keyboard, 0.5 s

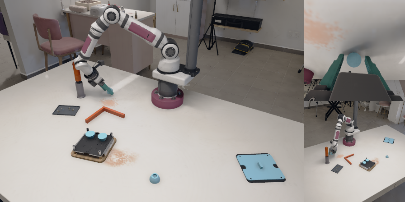R -245 673 1175, 40 84 38, -69 0 73, 54. Camera 1455, 0 53 85, 100 0 0

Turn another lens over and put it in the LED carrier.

> r9 x23
